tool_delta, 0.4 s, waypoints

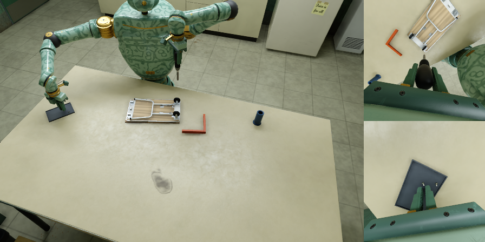R -698 1063 1005, 0 100 0, 94 0 -34, 8. L -20 761 1068, -1 100 -1, -47 1 88, 34. Base. Camera 1854, 0 76 65, 100 -1 0

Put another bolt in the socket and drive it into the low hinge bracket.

R499500517501499496501 L500500499500500500490 B500500500
